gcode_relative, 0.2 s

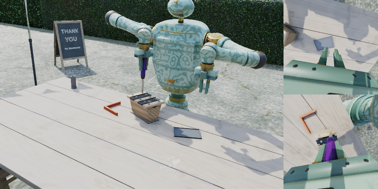R 388 -84 281, 0 0 -100, -93 37 0, 28. L 418 311 239, 0 0 -100, 1 100 0, 20. Base. Camera 1628 649 692, -80 -47 -38, -52 85 4

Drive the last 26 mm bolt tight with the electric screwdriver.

T1 G91 G1 X0.1 Y-0.8 Z-3.7 A0.0 B0.0 C0.0 S0.0
T2 G91 G1 X0.0 Y0.0 Z0.0 A0.0 B0.0 C0.0 S20.1
